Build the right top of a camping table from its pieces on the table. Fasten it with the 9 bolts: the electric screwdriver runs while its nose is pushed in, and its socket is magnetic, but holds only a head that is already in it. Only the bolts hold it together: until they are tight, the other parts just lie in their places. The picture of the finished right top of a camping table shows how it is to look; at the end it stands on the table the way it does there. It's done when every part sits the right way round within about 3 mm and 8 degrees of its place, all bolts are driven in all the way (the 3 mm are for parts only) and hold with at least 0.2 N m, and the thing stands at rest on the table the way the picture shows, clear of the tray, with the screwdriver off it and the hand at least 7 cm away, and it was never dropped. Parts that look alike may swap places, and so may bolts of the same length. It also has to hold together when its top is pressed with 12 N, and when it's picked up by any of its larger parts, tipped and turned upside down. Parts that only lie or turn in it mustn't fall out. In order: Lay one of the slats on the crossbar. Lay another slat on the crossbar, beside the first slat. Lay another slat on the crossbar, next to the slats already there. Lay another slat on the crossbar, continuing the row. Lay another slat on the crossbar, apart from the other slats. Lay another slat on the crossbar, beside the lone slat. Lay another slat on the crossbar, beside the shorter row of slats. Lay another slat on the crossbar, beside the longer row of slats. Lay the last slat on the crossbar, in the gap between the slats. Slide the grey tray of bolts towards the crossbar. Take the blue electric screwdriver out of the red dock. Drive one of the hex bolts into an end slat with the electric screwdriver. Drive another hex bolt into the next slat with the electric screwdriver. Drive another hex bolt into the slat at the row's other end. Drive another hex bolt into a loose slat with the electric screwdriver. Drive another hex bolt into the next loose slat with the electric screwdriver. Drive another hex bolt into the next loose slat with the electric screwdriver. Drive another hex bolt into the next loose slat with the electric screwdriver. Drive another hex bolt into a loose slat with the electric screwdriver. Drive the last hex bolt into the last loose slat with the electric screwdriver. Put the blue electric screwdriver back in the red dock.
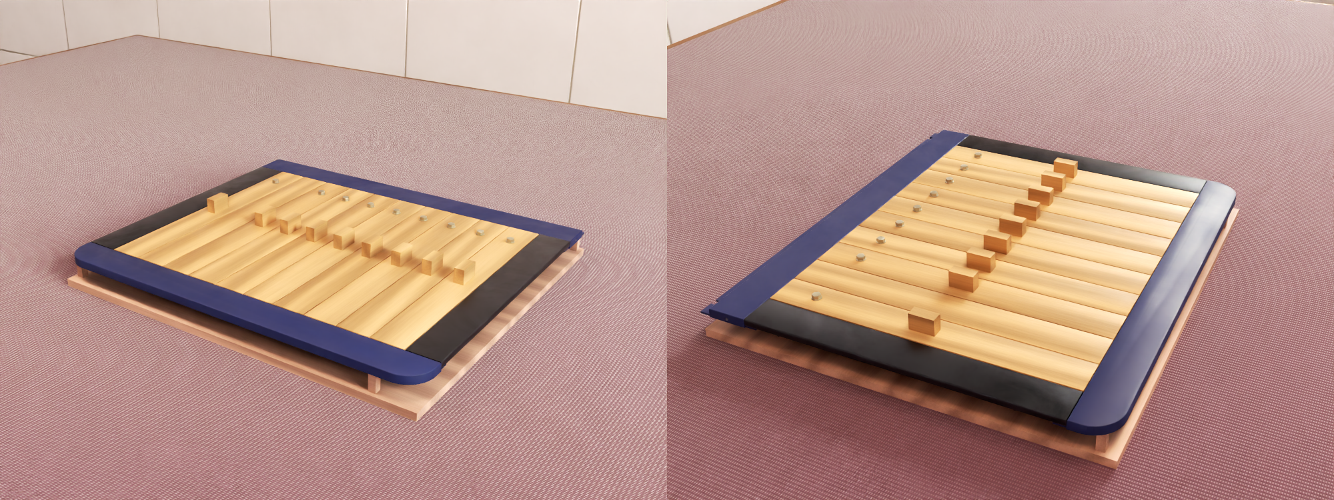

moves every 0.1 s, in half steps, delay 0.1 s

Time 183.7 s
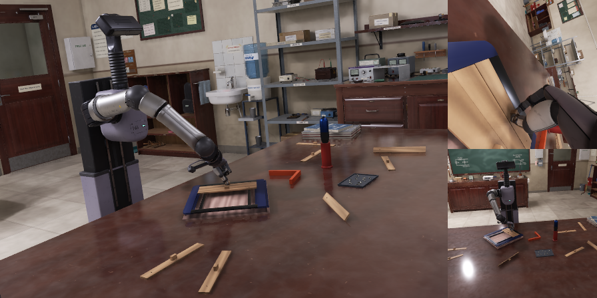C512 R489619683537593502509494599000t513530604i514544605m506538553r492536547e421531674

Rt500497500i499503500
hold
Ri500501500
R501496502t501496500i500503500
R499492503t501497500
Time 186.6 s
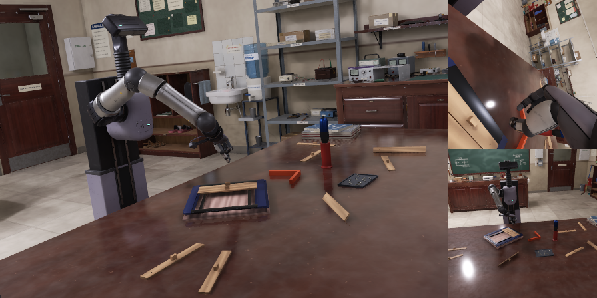C512 R494598691537593502509494599008t512525604i513553605m505536562r492534555e421516682

B500544500
B500550500
B500555500
B500558500
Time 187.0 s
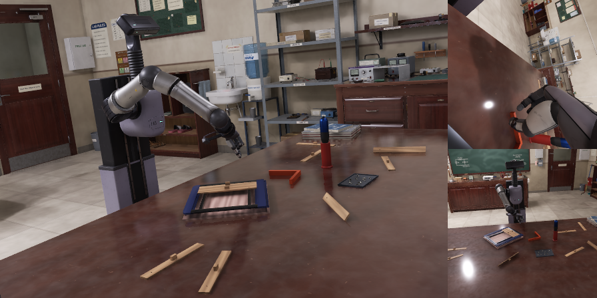C512 R506598707537593502509494599008t512525604i513553605m505536562r492534555e433516697

B500562500
B500566500
B500568500
R502498504 B500570500
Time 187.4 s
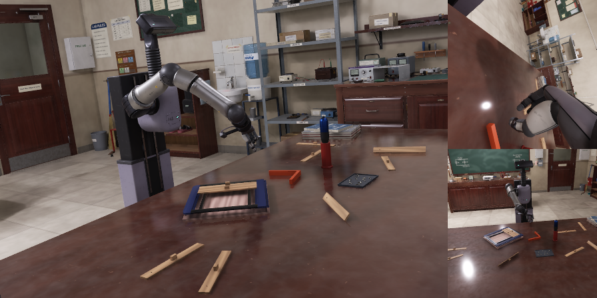C512 R523598728537593502509494599008t512525604i513553605m505536562r492534555e449516718

B500572499
B500573499
B500573500
B500573500
